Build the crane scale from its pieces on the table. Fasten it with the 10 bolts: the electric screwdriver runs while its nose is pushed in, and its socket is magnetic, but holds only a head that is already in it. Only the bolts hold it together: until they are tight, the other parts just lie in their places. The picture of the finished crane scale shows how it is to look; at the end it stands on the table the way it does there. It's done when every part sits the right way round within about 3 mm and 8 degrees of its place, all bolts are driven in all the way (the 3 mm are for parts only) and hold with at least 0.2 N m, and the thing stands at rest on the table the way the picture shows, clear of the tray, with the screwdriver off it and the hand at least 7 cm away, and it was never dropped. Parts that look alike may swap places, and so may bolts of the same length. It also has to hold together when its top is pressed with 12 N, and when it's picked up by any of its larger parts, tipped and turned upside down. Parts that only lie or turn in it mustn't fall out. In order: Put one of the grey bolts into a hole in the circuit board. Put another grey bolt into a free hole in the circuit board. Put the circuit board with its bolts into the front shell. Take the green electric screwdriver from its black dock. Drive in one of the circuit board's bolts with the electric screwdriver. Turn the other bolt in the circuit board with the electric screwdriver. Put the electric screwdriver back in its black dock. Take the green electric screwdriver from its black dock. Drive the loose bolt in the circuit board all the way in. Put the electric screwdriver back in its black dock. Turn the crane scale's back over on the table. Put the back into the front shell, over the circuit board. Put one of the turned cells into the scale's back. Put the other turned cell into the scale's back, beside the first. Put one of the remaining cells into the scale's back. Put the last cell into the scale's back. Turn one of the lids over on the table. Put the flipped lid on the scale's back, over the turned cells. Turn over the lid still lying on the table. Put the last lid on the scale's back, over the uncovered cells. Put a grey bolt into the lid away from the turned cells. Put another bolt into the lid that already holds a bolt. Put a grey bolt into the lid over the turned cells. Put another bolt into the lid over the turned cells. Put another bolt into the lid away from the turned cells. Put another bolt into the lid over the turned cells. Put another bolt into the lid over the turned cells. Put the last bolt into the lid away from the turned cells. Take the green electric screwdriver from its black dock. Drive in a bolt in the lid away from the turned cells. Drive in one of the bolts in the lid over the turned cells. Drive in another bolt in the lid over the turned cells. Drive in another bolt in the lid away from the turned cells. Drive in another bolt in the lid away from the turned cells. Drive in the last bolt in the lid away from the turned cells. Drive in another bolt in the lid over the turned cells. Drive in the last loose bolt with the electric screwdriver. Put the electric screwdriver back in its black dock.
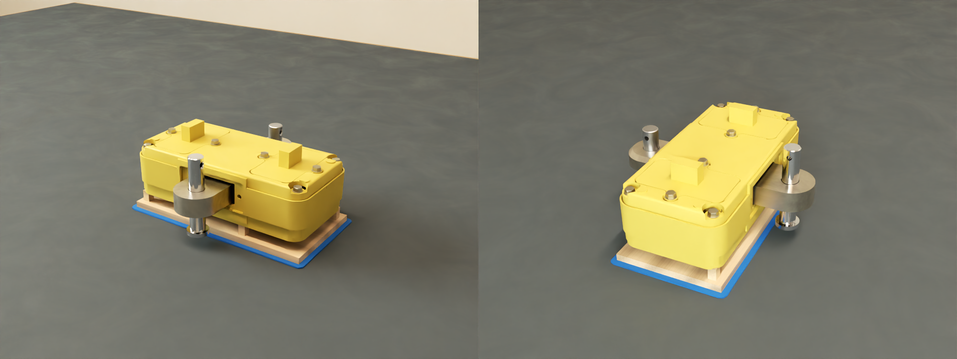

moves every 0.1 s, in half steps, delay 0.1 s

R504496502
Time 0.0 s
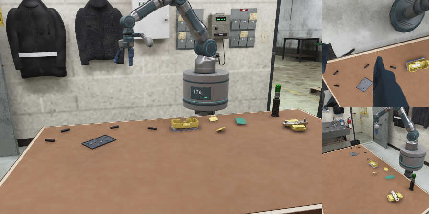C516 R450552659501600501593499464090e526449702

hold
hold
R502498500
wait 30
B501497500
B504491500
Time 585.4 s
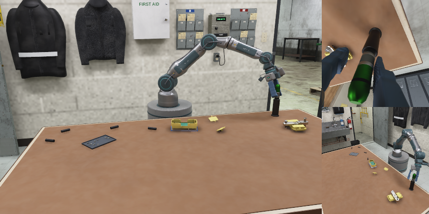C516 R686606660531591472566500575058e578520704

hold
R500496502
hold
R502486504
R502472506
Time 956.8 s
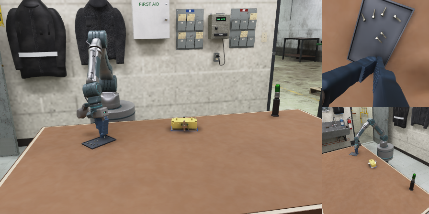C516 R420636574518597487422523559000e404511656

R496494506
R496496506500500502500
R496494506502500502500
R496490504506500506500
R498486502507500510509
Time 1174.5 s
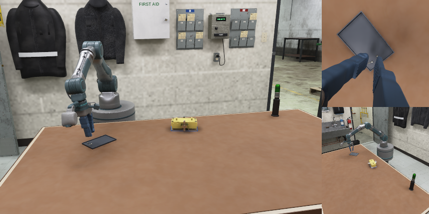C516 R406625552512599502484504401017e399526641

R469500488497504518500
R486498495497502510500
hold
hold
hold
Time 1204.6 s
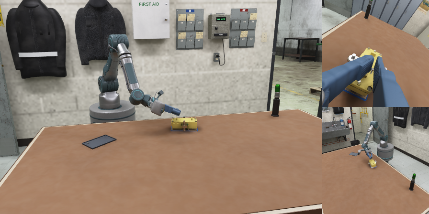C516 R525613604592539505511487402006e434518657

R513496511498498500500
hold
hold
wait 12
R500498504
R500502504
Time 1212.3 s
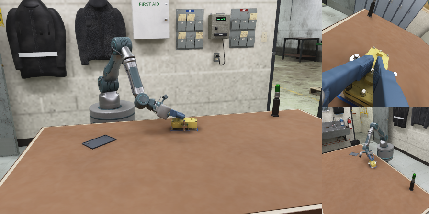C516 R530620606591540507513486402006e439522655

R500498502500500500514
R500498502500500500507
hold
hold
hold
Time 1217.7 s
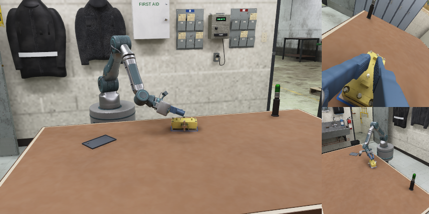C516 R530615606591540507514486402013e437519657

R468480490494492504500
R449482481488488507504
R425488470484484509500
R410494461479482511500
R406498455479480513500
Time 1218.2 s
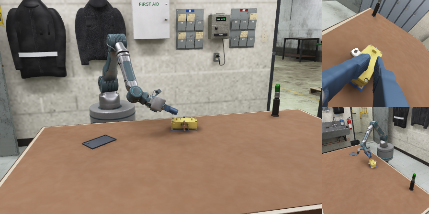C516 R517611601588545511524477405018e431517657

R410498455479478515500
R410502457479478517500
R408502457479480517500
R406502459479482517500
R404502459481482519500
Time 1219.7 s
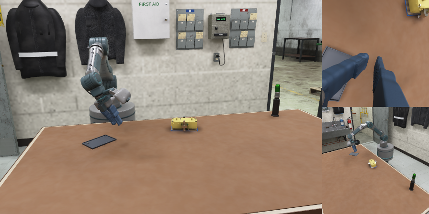C516 R443614565542590513580470447017e407521645

R406496459488488531500
R404498459488490531500
R404502457488490531500
R406504457488492531500
R418514462490492530500
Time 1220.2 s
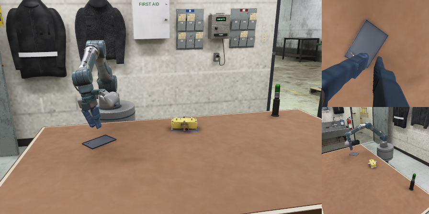C516 R420614554518598507589486457017e404525642

R433524471491494524500
R459538482493496516500
R480546491496498508500
R496540498498498504500
R500524500
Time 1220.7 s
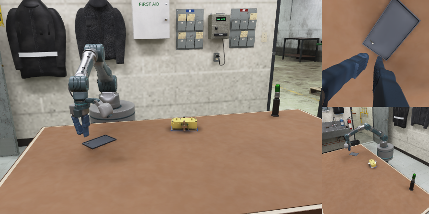C516 R405624547501600502592500462017e402530638

R500508502
R500502502
hold
hold
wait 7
R498498506500500500495
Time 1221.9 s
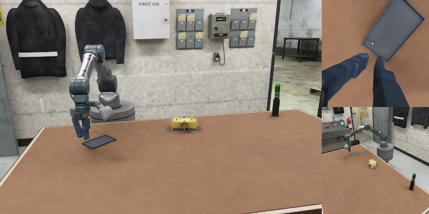C516 R405626547500600501593500462017e403531637

R495500516
R489506527500500500483
R482514541500498500500
R480522547
R484528543
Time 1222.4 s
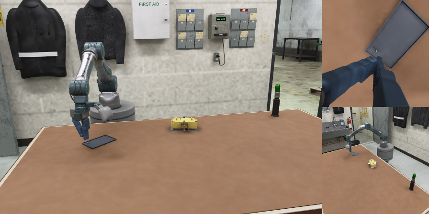C516 R403629553500600501593501463000e402527640

R488528531
R493522516500498500500
R498512506
R504504500
R508500498
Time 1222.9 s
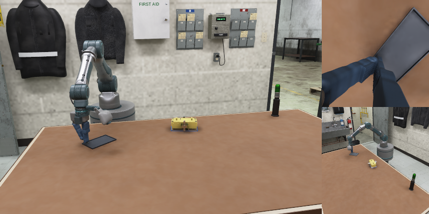C516 R401635558500600501593500464000e400525642

R512498497
R512496497
R510494499
R506490502
R500484502
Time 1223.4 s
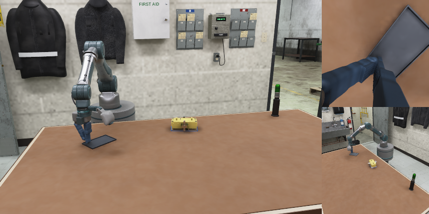C516 R404635557500600501593501464000e402526641

R498482502
R496484502
R498488502
hold
hold
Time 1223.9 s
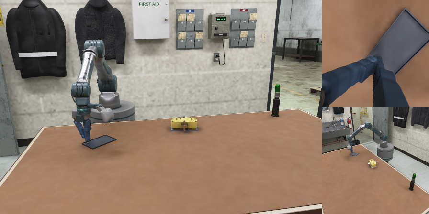C516 R403632557500600501593500464000e402525642

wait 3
R500494502
R498488502500494500500
R500484504500482500500
R502480508500462500500
R503482510500442500514
R503488510500426500508
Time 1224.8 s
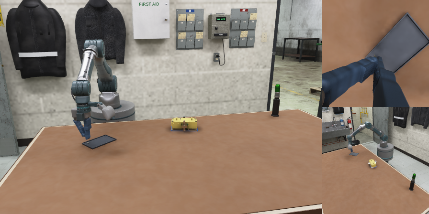C516 R404629557500600501597500477000e402523643

R501494512500418498500
R503496514500416498500
R503494514500414500500
R503492512500414500505
R503492512500414500511
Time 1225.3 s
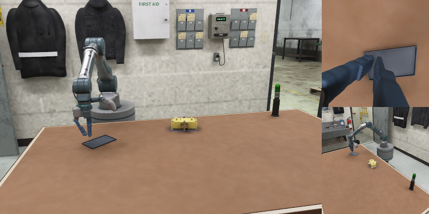C516 R404628560500600501591499541006e402521645

R503494512500414500500
R505494512500414500500
R505494512500416500500
R505492514500416500500
R505494512500414502500
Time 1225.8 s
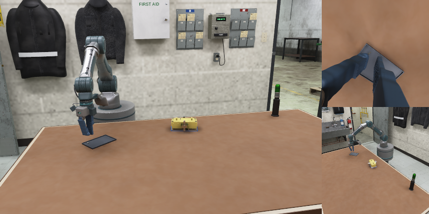C516 R406627562500600501528499596017e403519647

R503494510500414502500
R505494510500414500500
R503494512500416500500
R503494512500422500500
R503494510500434500500
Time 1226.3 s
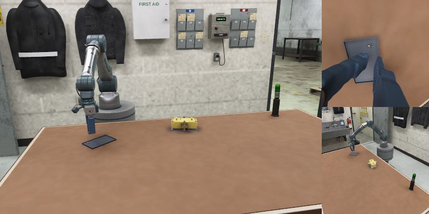C516 R407626565500600501452500588017e403517649

R502494508500452500500
R500496506500472500500
R500498504500488500500
hold
hold
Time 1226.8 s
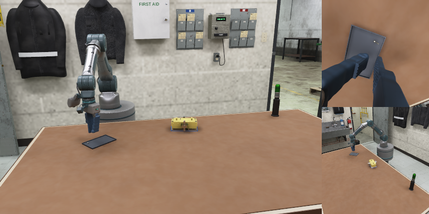C516 R407625566500600501422500563017e404516650

hold
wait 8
R498496502500500500495
R496498496500494500500
R491504488498484500483
R483514475498472500500
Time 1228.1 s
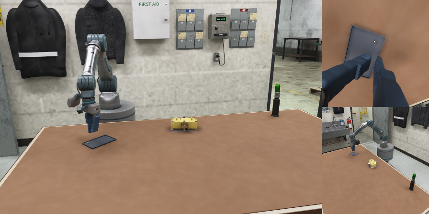C516 R407625565500600501422499562012e404516650

R480522465498464500500
R482530465500464500500
R485532473500472500500
R491526486498484500500
R498518494498494500500
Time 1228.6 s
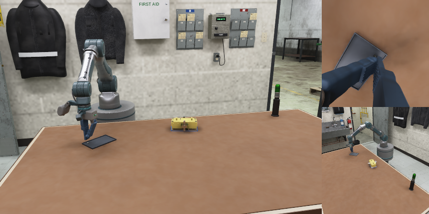C516 R403632557500600501407500538000e402524642

R504508500
R506502500
R510498499
R512496499
R512494499
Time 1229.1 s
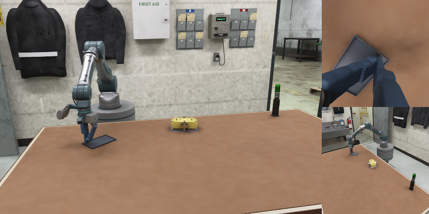C516 R404635556500600500406500535000e402526641

R506490498
R500484500
R496482502
R496482502
R498486502
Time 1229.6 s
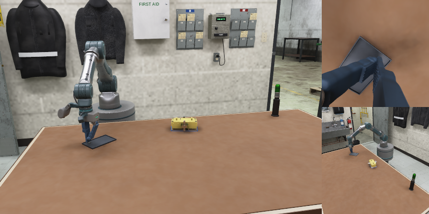C516 R406633555500600500407500535000e403525641

hold
hold
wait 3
R500496504500500500514
R500490508500504500507
R501484514500510500513
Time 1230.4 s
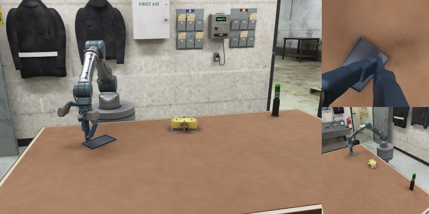C516 R405631555500600500407500536000e403525641

R505474528498524500500
R510468541500536500504
R510472545500538500500
R508482536500530500500
R503490522500516500500
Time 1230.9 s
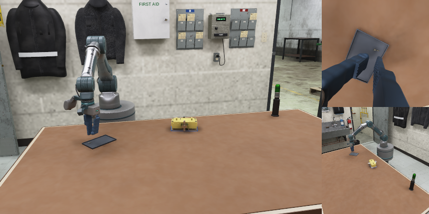C516 R407626563500600500417500556016e404518648

R502494508502506500500
hold
hold
hold
hold
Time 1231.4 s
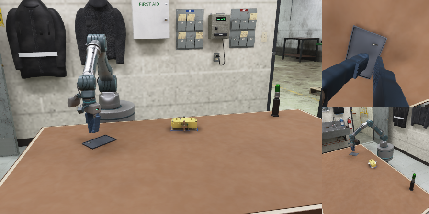C516 R408625565500600500422499562016e404516650

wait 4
R498498502500502500496
R498500498498510500500
R496504492498522500491
R491512484500538500500
R487522477500550500494
R489528477500552500500
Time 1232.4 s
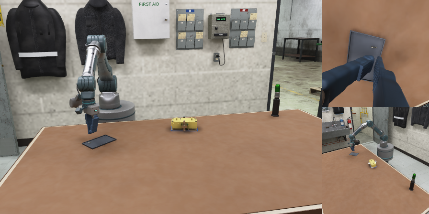C516 R407627563499600500432500574005e404518648

R493528482500544500500
R495524488500526500500
R496520494498512500500
R498512496
R500506496
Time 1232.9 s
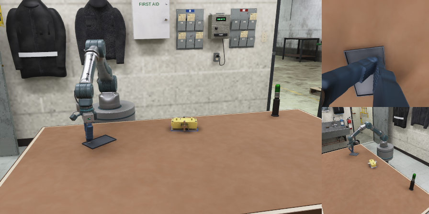C516 R405634558499600501459499591000e403524642

R502500494
R504498492
R504494492
R502492496
R502486500
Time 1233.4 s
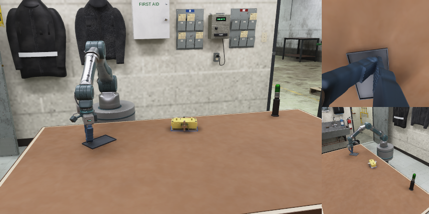C516 R406635556499600500459499591000e403526641

R500482502
R500484504
R498488504
R498492504
hold
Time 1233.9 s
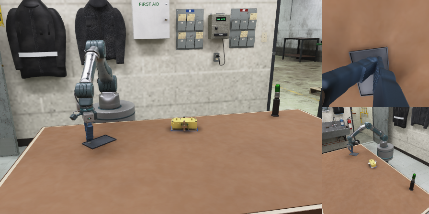C516 R406632556499600500459500591000e403525642

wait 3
R500494504
R502490506500496498500
R503484512500488500514
R505480524500476500509
R508478534500466500517
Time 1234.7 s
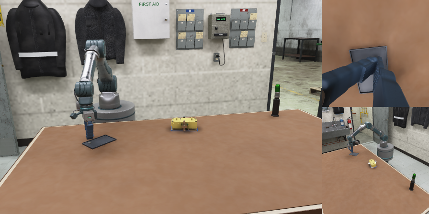C516 R406631557500600500457500590000e403523643

R510478539500460500500
R510482535500462500500
R507486526500470500500
R501492516500482500500
R500494508500492500500
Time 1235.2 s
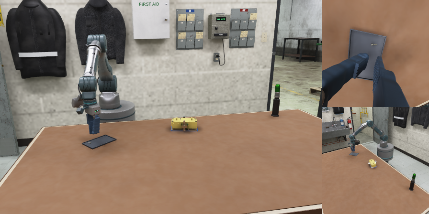C516 R409626565500600500430500571017e404517650

hold
hold
hold
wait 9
R498498500500504500495
R494500494500512500500
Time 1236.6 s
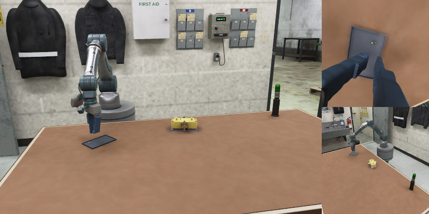C516 R409626566500600500428500569017e404516650

R489506483500522500490
R487516473500536498500
R488524467500544498495
R488530469500540500500
R491528478500530500500
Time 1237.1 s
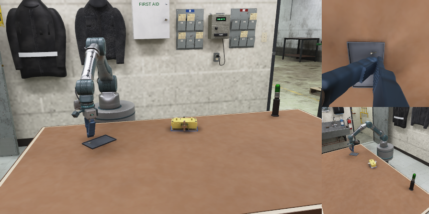C516 R406630559500600501450499586000e403521645

R495522488498516500500
R498512496
R500504500
R502500498
R502498494500500500500
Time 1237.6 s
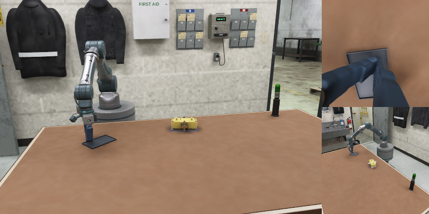C516 R406635557500600500459500591000e403525641

R504496492
R502492494
R500488498
R500482502
R500482504
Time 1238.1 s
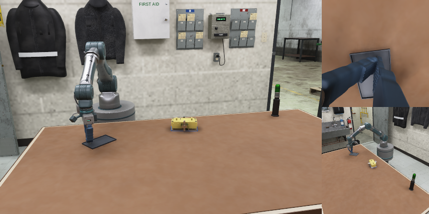C516 R406634555500600500459500591000e403527640

R500484504
R500490504
hold
hold
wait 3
R500494504500498500500
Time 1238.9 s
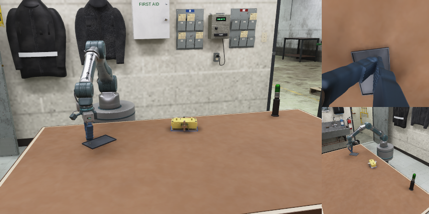C516 R407632555500600500459500591000e403525641

R500488506500496500500
R501480514500488500514
R503474522500474500509
R506472530500464500517
R508474538500458500500
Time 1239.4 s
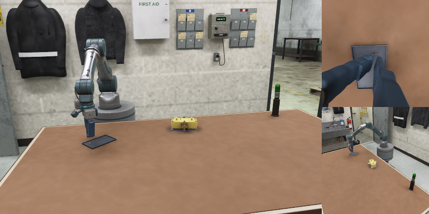C516 R407628558500600500447500585015e404523644

R508480536500462500500
R505488528500472500500
R499494516500484500500
hold
hold
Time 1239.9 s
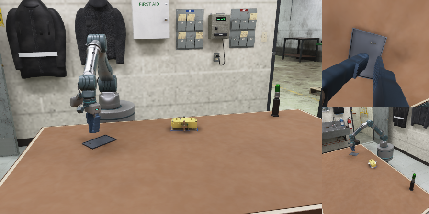C516 R409625565500600500427500569017e404517650

hold
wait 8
R498498502502500500500
R496504496506498504500
R491512488509498512500
R485524477517496521500
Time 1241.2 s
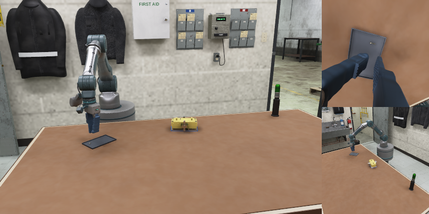C516 R408625564499600502427498569017e404518648

R481530473523496523500
R483534475521496521500
R485528483513498517500
R490518493
R496510500502500504500
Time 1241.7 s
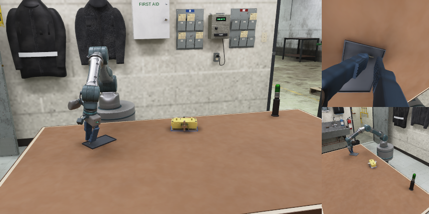C516 R404633558481597518428474564017e408534635

hold
hold
hold
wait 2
R500500502
R500504502
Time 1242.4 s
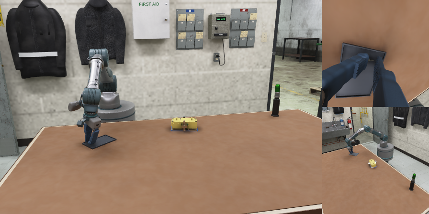C516 R404635557479596519428472564017e409536633

R500506502
R500504502
R500504502
R502504502
hold
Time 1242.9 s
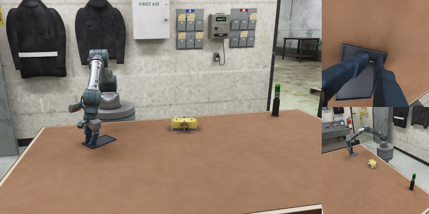C516 R404636557479596519428472564017e409537633

R500496502
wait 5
R500498504500500500497
hold
hold
R500496502502500502500
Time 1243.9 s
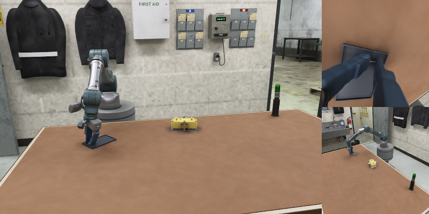C516 R404637557479596519428472564014e409537633

R500496502506500506500
R500498502508500508500
R498502504508500508500
R498500504506500506500
hold
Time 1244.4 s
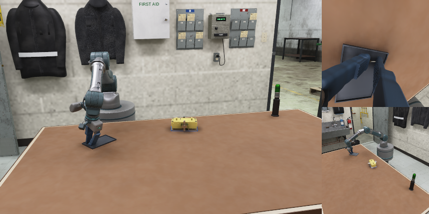C516 R405637557474594523430465562014e411541631

hold
hold
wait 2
R498504502
R498510502
R496514504
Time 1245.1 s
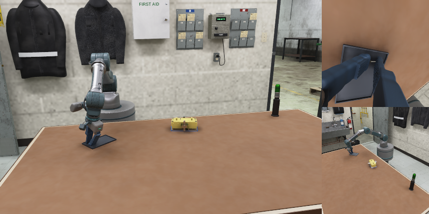C516 R405637557473593524430464562013e411542630

R496516504
R496518504
R496518504502500500497
hold
R496518504500500500497
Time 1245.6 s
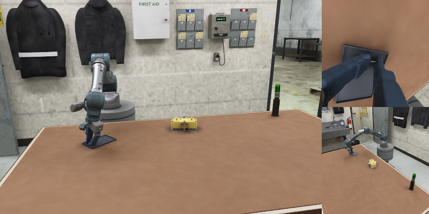C516 R405637557473593524430464562012e411543630

hold
hold
hold
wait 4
R496518504498500496500
R496516504489500487500
